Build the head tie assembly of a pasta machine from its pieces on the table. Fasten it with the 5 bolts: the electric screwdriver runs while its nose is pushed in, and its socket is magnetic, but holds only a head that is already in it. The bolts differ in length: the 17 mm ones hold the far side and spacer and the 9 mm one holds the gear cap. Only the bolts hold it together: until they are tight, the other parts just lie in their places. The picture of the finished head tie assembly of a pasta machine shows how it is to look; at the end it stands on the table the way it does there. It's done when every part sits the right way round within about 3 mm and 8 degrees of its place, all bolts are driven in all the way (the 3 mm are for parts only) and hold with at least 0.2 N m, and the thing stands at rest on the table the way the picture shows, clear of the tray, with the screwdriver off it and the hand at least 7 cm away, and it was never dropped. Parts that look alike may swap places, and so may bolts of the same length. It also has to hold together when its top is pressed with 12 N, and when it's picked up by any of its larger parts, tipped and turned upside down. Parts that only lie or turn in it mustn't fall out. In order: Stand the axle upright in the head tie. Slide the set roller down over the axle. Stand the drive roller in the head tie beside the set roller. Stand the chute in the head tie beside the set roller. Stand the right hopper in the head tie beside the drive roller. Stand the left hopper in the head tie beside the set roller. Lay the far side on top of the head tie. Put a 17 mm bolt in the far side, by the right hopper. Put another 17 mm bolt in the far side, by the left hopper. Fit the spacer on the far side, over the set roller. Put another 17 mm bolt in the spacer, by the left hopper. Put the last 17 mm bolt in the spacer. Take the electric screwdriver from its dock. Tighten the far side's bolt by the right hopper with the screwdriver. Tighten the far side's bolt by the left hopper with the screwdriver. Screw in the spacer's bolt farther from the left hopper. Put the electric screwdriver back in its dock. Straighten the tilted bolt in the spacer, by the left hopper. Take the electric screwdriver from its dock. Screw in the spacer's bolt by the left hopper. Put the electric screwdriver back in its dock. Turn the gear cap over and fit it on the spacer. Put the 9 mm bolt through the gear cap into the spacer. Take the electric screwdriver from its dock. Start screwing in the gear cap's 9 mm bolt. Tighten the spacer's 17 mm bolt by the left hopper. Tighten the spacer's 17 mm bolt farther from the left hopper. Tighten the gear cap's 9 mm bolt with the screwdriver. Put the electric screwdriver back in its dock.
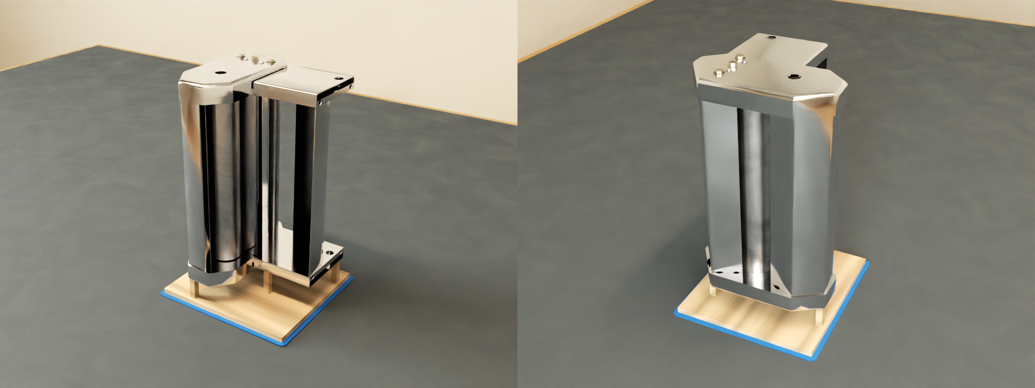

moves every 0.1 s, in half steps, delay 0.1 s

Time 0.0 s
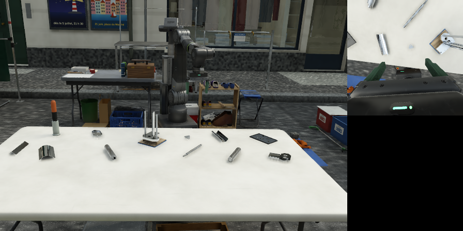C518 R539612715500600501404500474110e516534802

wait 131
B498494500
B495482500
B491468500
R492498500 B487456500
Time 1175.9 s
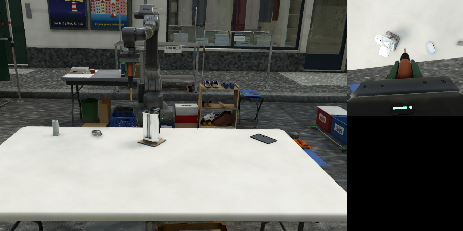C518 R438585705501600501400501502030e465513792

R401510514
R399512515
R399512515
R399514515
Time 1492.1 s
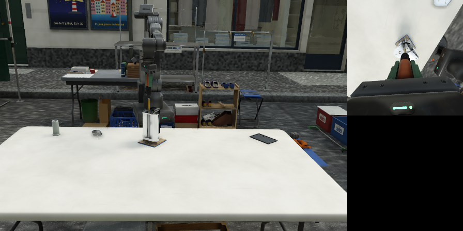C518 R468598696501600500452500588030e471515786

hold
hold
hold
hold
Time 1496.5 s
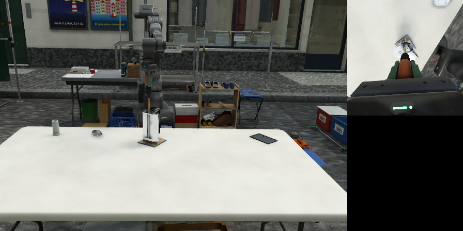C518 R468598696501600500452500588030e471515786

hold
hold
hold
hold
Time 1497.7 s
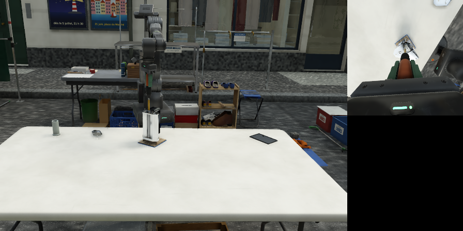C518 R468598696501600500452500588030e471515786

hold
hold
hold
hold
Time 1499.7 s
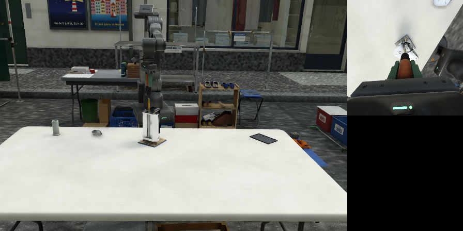C518 R468598696501600500452500588030e471515786

hold
hold
hold
hold
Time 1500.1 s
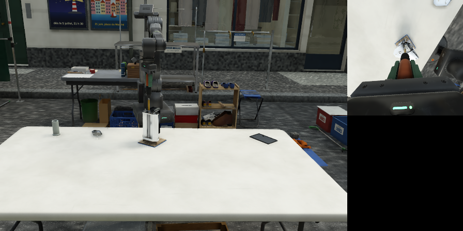C518 R468598696501600500452500588030e471515786

hold
hold
hold
hold
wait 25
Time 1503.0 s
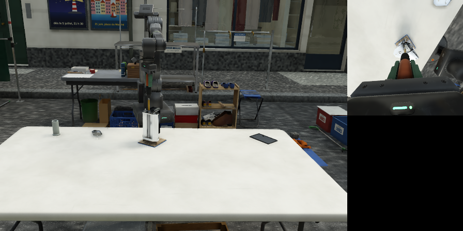C518 R468598696501600500452500588030e471515786

hold
hold
hold
hold
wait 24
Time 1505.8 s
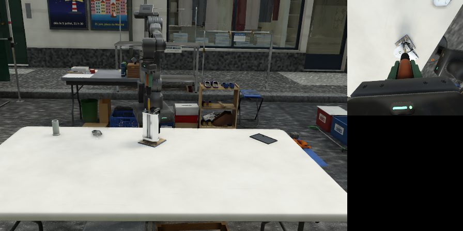C518 R468598696501600500452500588030e471515786

hold
hold
hold
hold
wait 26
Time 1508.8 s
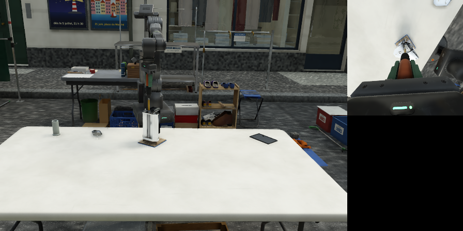C518 R468598696501600500452500588030e471515786

hold
hold
hold
hold
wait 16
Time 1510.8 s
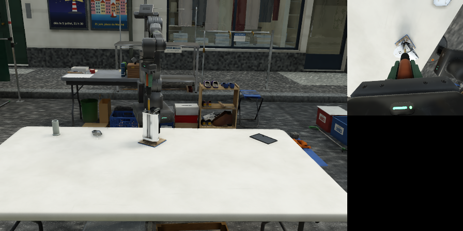C518 R468598696501600500452500588030e471515786

hold
hold
hold
hold
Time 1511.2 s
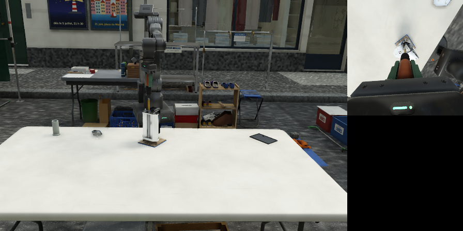C518 R468598696501600500452500588030e471515786

hold
hold
hold
hold
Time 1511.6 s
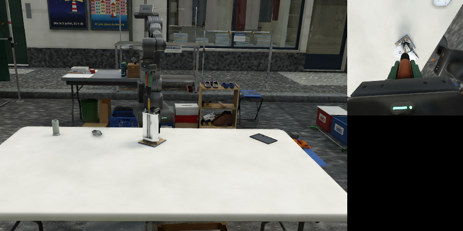C518 R468598696501600500452500588030e471515786

hold
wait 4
R500498500
R500488500
R500476502
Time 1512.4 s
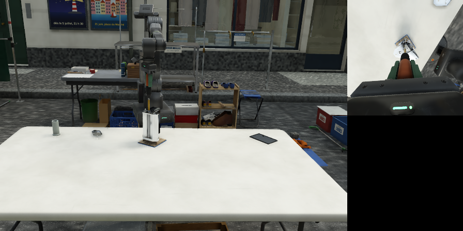C518 R468598696501600501452500588030e471515785

R488470499
R475476492500500502500
R473492492
R484506495
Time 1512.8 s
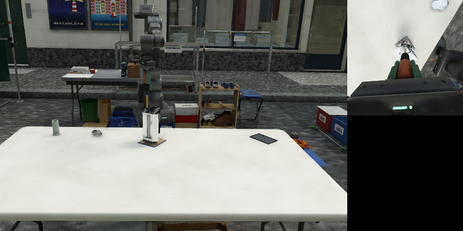C518 R464593695500600501452499588030e470515785

R492508501
hold
R500498502
hold
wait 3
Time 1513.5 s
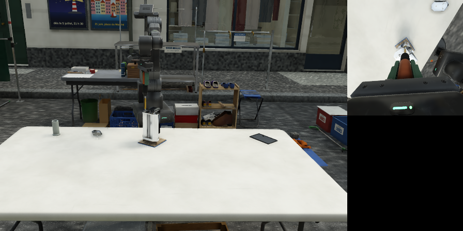C518 R463595694500600501452499588030e470515784

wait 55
R500498502
R500500502498500498500
R498500504
R498500504
hold
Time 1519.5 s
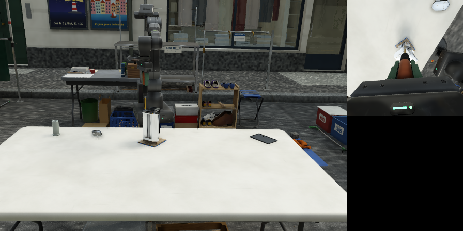C518 R462595695501600500452500588030e470515784

R502500502
R500498502
hold
R500498502
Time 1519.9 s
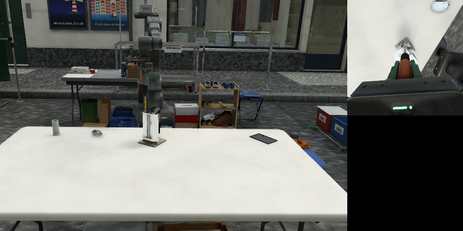C518 R462595695501600500452500588030e470515784

hold
hold
hold
hold
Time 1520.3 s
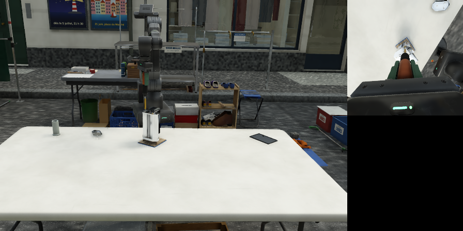C518 R463595695501600500452500588030e470515784

hold
hold
hold
hold
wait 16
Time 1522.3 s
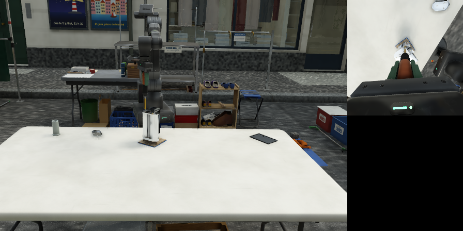C518 R463595695501600500452500588030e470515784

hold
hold
hold
hold
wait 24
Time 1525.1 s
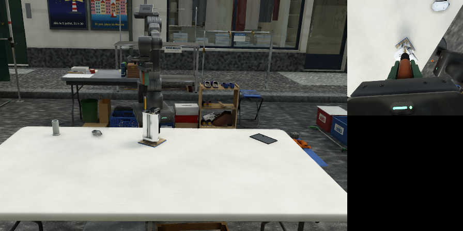C518 R463595695501600500452500588030e470515784

hold
hold
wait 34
R502496504
R502498504
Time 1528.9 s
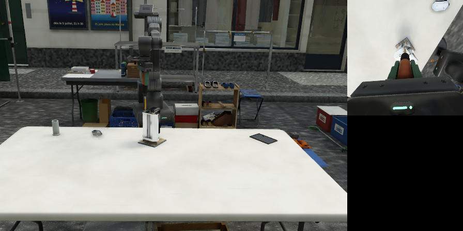C518 R463595695501600500452500588030e470515784

hold
R500500502
hold
hold
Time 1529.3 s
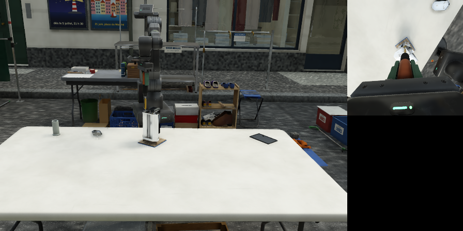C518 R463595695501600500452500588030e470515785

hold
hold
R498498502
R500498504
hold
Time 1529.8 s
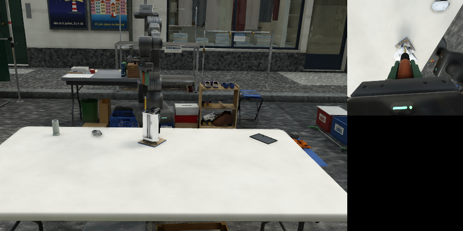C518 R463595695501600500452500588030e470515785

hold
R502500502
hold
R502498500
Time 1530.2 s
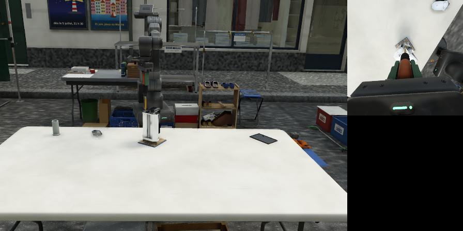C518 R463595695501600500452500588030e470515785

R500498498
hold
R498500502
hold
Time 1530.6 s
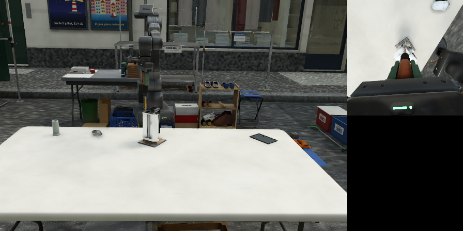C518 R463595695501600500452500588030e470515784

R500498504
hold
R500498502500500500500
hold
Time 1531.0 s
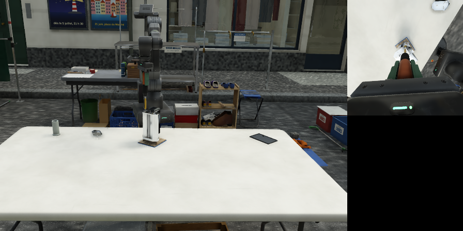C518 R463595695501600500452500588030e470515785

hold
hold
hold
hold
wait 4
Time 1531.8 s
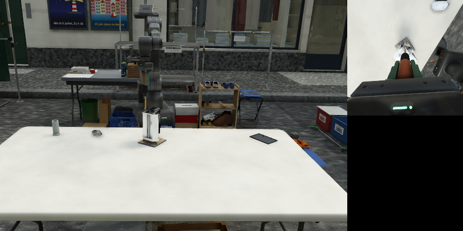C518 R463595695501600500452500588030e470515785

hold
hold
hold
hold
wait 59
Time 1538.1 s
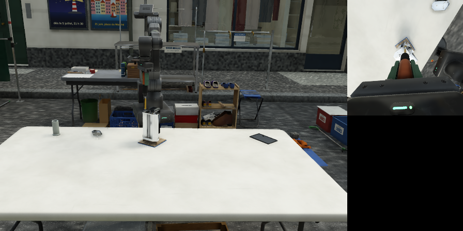C518 R463595695501600500452500588030e470515785

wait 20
R500500502
R502500502
hold
R502500504
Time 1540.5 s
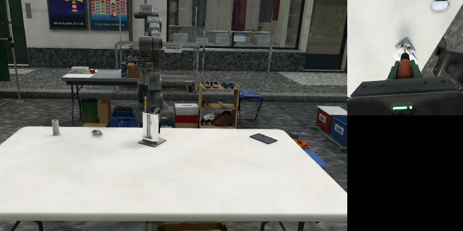C518 R463595695500600500452500588030e470515784

R500498506
R498500506
R496500502
R496498500
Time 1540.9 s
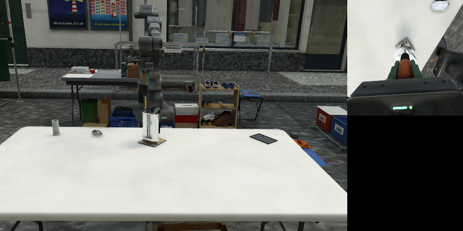C518 R463595695501600500452500588030e470515785

hold
R500498498
R502500498
hold
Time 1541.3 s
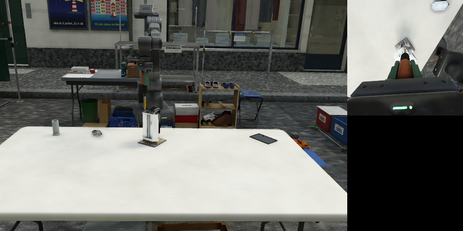C518 R462595695501600501452500588030e470515784

R504498502
R504498502
R504500504
R502500506
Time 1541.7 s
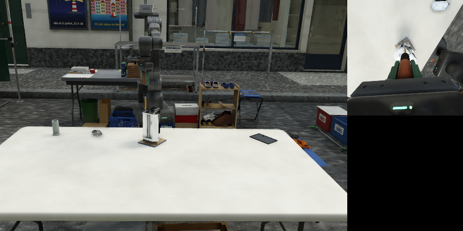C518 R463595695501600500452500588030e470515784

R498498506
R496498506
R496500504
R498500500
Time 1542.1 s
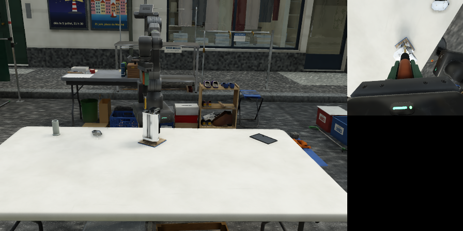C518 R463595695501600500452500588030e470515785

hold
R502498500
hold
hold
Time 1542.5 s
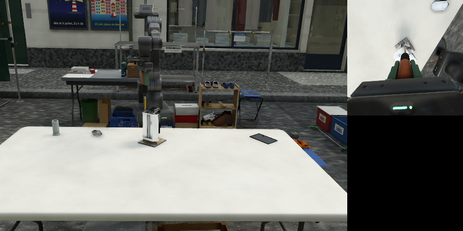C518 R463595695501600500452500588030e470515785

hold
hold
hold
hold
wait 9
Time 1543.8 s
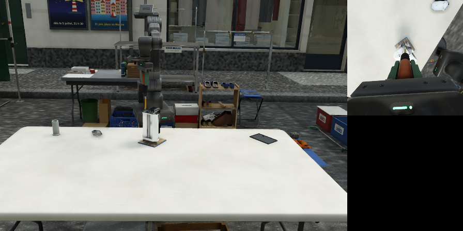C518 R463595695501600500452500588030e470515785

hold
hold
hold
hold
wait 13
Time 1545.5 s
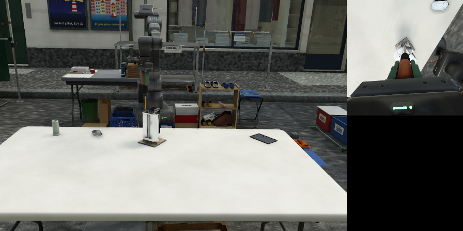C518 R463595695501600500452500588030e470515785

hold
hold
hold
hold
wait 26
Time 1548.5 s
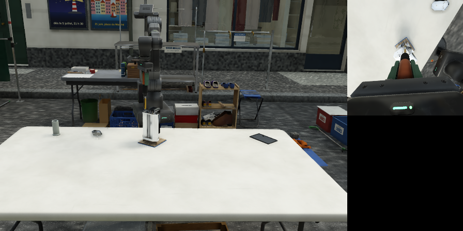C518 R463595695501600500452500588030e470515785

hold
hold
hold
hold
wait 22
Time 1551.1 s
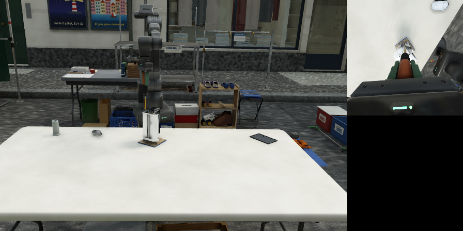C518 R463595695501600500452500588030e470515785

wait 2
R498498502
R498500502
R500502502
R500506502
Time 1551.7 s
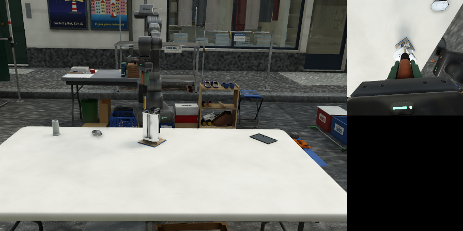C518 R462595695501600500452500588030e470515785

R500508502
R500508500
hold
hold
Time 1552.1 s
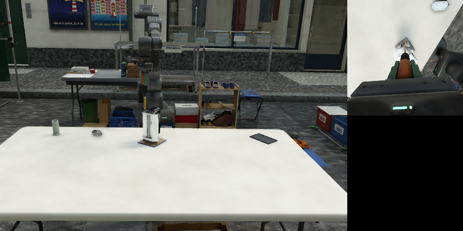C518 R462596695501600500452500588030e470515785

hold
hold
hold
hold
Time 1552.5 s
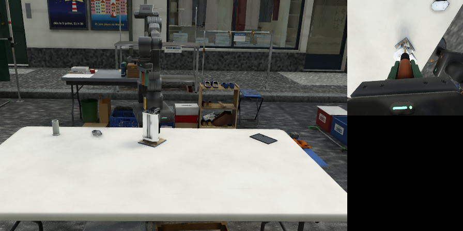C518 R462596695501600500452500588030e470515784

hold
hold
hold
hold
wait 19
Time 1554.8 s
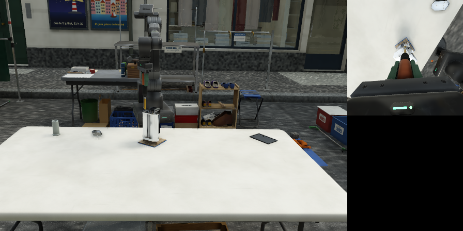C518 R462596695501600500452500588030e470515784

hold
hold
hold
hold
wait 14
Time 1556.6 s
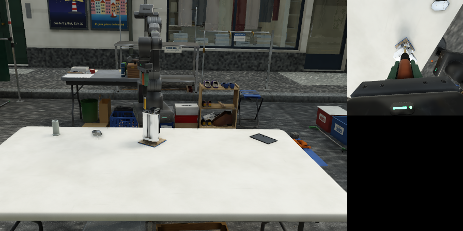C518 R462596695501600500452500588030e470515784

hold
hold
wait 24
R502502502
R502500502
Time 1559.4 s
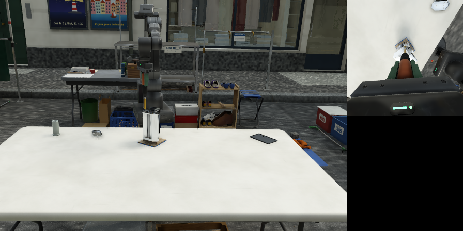C518 R462596695501600500452500588030e470515784

hold
hold
R500500502
hold
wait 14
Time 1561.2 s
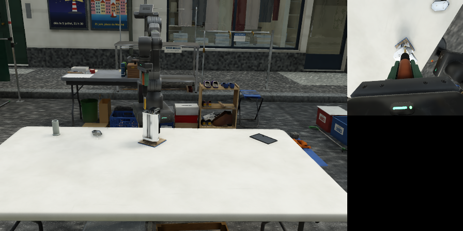C518 R462596695500600500452500588030e470515785

hold
hold
hold
hold
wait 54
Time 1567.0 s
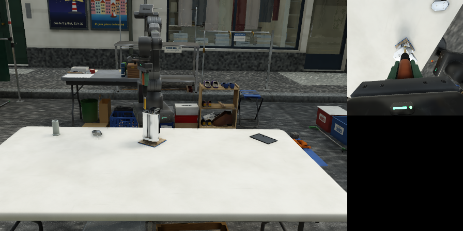C518 R462596695500600500452500588030e470515785

hold
hold
hold
hold
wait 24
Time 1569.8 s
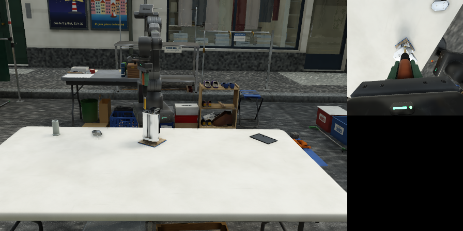C518 R462596695500600500452500588030e470515785

hold
hold
hold
hold
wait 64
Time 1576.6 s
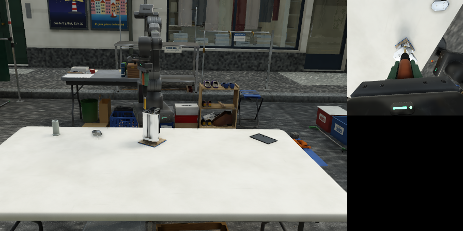C518 R462596695500600500452500588030e470515785

hold
hold
hold
hold
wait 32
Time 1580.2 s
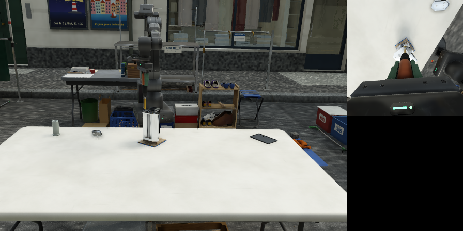C518 R462596695500600500452500588030e470515785

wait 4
R500508502
R500516502
R500516502
hold
